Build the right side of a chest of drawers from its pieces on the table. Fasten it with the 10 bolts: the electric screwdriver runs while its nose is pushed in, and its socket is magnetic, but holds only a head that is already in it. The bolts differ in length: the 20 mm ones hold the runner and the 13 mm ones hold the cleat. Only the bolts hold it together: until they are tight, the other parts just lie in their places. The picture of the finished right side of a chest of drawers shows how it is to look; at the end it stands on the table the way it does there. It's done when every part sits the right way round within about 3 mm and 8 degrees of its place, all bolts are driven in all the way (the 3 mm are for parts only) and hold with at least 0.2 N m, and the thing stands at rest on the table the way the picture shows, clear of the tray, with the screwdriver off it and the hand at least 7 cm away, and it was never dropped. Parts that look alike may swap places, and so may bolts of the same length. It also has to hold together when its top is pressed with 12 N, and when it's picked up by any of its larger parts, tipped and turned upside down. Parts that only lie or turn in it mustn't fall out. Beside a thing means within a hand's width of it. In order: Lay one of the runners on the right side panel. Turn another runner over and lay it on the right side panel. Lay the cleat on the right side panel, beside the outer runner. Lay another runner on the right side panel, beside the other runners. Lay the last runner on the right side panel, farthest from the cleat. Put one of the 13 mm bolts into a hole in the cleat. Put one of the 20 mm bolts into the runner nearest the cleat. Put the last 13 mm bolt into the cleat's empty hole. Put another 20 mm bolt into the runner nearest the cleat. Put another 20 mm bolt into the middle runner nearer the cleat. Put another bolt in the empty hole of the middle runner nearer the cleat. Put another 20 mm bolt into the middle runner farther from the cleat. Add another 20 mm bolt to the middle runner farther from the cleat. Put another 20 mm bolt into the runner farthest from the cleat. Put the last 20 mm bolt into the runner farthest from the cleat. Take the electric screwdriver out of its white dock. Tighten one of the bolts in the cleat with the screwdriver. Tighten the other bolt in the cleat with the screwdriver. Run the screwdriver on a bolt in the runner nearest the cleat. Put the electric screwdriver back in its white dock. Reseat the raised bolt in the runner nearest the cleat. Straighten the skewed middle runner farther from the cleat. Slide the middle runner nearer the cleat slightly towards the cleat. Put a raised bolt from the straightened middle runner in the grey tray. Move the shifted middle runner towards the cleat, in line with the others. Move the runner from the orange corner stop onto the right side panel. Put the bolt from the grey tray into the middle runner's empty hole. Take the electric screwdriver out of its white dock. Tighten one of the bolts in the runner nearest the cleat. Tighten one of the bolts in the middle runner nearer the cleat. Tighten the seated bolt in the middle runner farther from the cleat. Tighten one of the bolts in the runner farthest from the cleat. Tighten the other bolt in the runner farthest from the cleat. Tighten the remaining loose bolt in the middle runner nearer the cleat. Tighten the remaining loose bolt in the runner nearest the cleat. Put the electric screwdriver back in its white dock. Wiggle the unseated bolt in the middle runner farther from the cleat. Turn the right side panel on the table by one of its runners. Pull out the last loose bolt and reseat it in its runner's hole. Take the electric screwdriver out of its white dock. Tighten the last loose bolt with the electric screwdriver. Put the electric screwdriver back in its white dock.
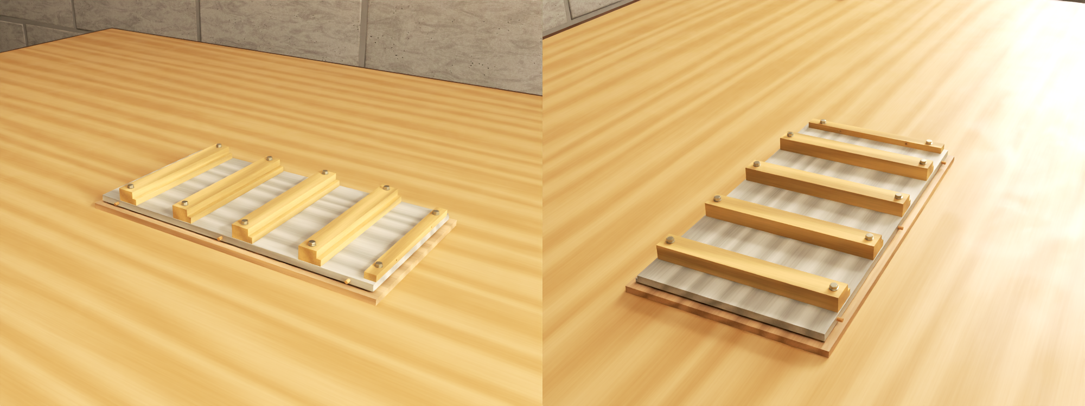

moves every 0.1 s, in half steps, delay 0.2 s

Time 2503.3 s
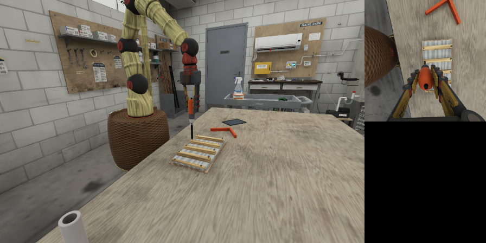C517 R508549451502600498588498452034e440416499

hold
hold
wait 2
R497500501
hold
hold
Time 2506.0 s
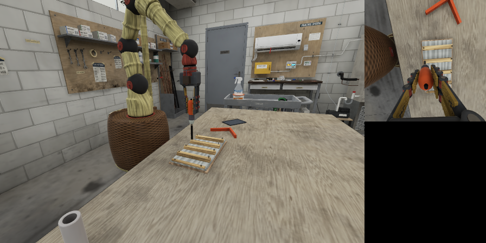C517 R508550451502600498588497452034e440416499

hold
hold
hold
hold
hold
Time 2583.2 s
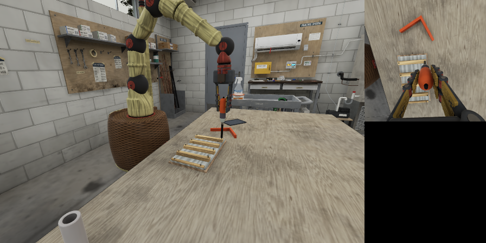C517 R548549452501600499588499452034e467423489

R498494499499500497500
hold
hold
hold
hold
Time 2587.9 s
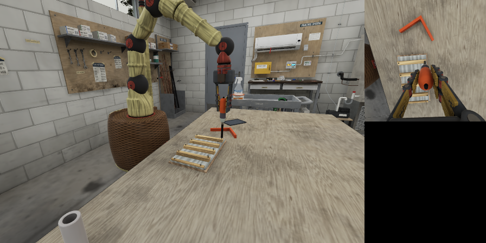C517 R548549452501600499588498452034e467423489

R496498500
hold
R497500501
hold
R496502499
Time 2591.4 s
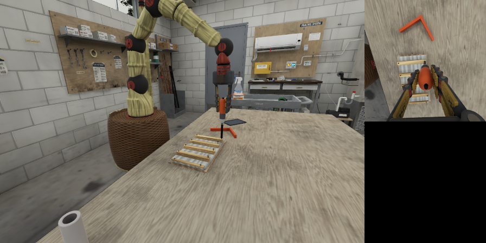C517 R547550452502600498588498452034e467423489

hold
hold
hold
hold
hold
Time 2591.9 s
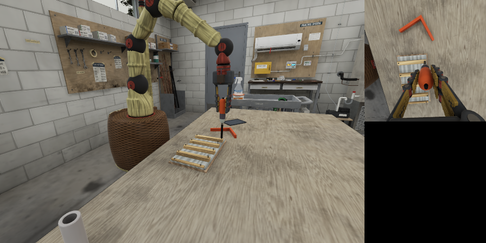C517 R547550452502600498588498452034e467423489

hold
hold
hold
hold
hold
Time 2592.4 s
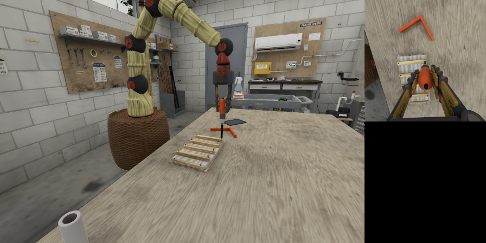C517 R547550452502600498588498452034e467423489

hold
hold
hold
hold
hold
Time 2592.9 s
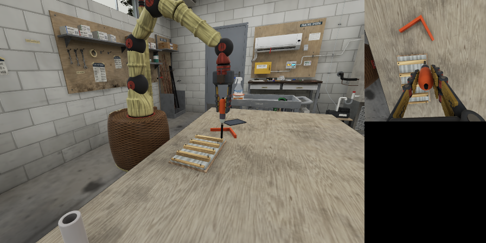C517 R547550452502600498588498452034e467423489

hold
hold
hold
hold
hold
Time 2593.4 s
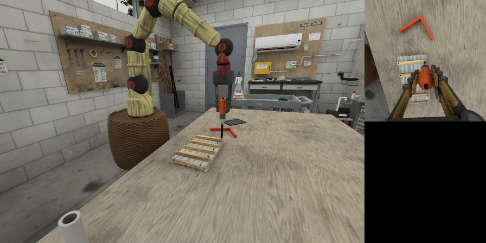C517 R547550452502600498588498452034e467423489

hold
hold
hold
R496504500
hold
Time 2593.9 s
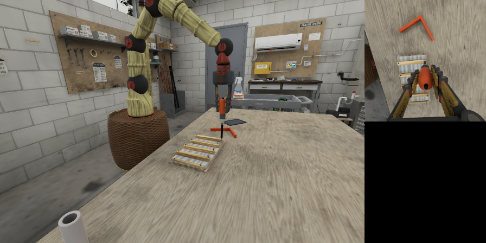C517 R547550452502600498588498452034e467423489

hold
R496504500
hold
R496504499
R496504499
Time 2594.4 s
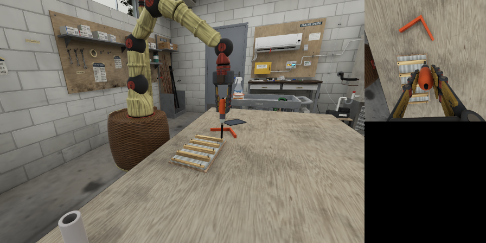C517 R547550452502600498588497452034e467423489

hold
hold
hold
hold
hold
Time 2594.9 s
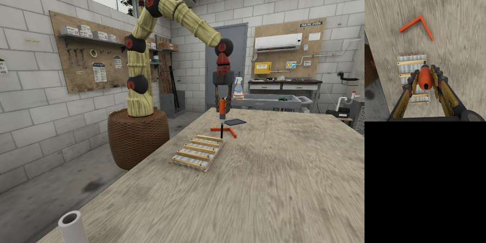C517 R547550452502600499588498452034e467423489

R496504499
hold
R496504500
hold
R496506500
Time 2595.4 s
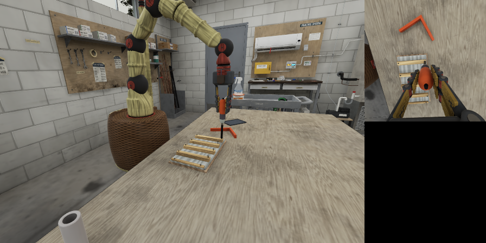C517 R547550452502600499588498452034e467423489

hold
hold
hold
hold
R496506500
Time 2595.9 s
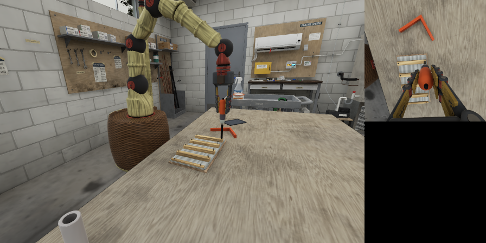C517 R547551452502600498588498452034e467423489

hold
hold
hold
hold
R496506499
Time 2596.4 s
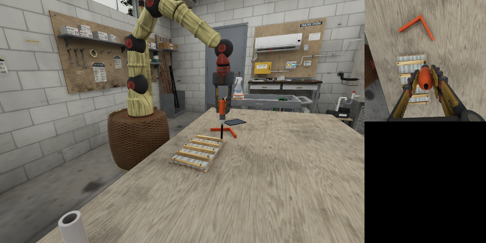C517 R547551452502600498588497452034e467423489

hold
hold
R497506501
hold
hold
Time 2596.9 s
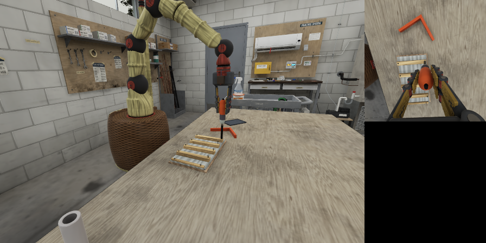C517 R547551452502600499588498452034e467423489

hold
R496506500
hold
hold
R496506499
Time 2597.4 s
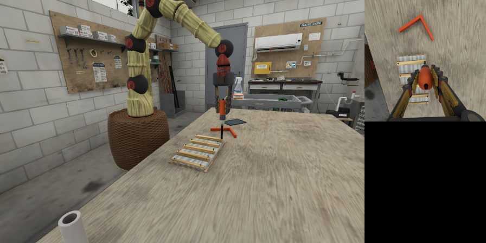C517 R547551452502600498588498452034e468423489

hold
hold
R496506500
hold
R496506500
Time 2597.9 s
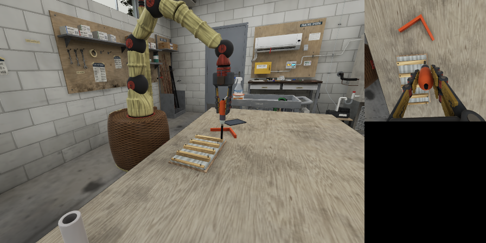C517 R547551452502600499588498452034e468423489

hold
hold
hold
hold
hold
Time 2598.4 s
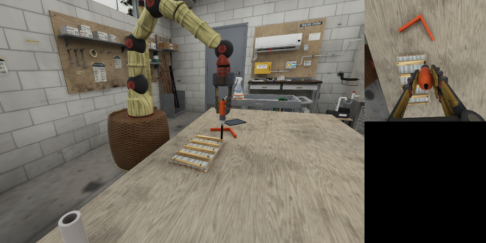C517 R547552452502600498588498452034e468423489

hold
hold
hold
hold
hold
hold
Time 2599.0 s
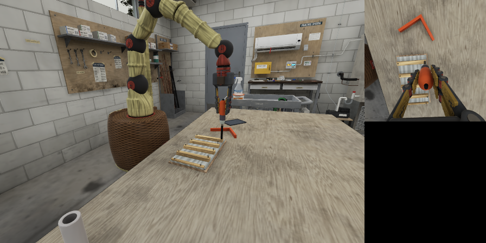C517 R547552452502600498588498452034e468423489

hold
hold
hold
hold
hold
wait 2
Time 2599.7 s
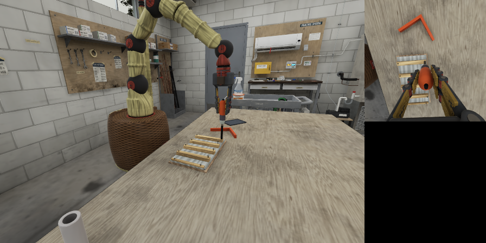C517 R547552452502600498588498452034e468423489

hold
hold
hold
hold
hold
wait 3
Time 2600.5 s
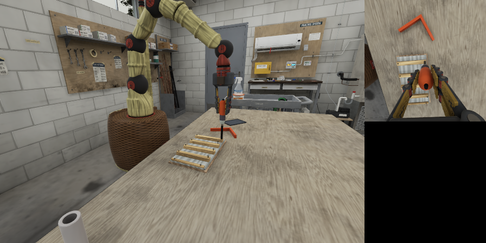C517 R547552452502600498588498452034e468423489

hold
hold
hold
hold
hold
hold
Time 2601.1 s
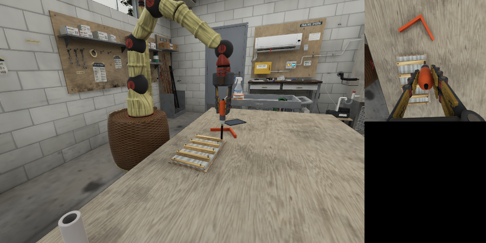C517 R547552452502600498588498452034e468423489

hold
hold
hold
hold
hold
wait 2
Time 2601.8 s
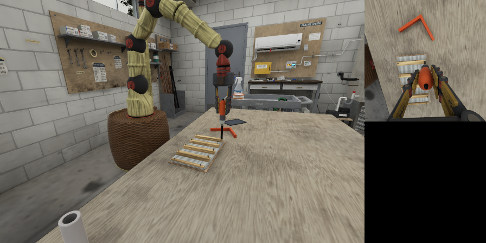C517 R547552452502600498588498452034e468423489

hold
hold
hold
hold
hold
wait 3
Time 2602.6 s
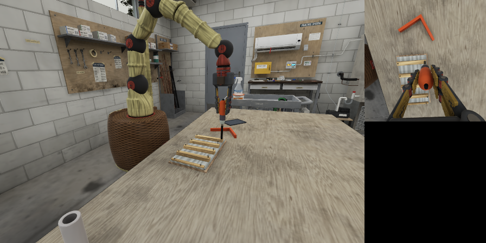C517 R547552452502600498588498452034e468423489

hold
hold
hold
hold
hold
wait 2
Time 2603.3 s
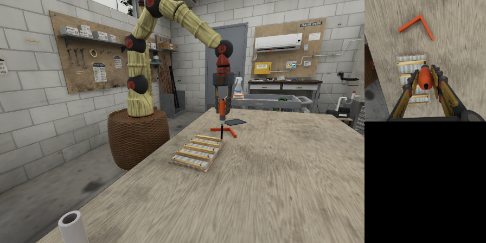C517 R547552452502600498588498452034e468423489

hold
hold
hold
hold
hold
hold
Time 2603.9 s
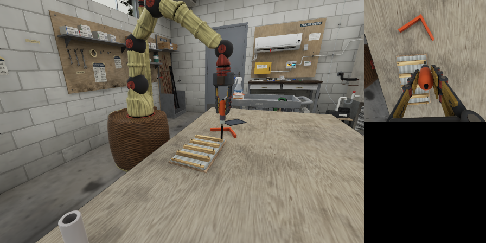C517 R547552452502600498588498452034e468423489

hold
hold
hold
hold
hold
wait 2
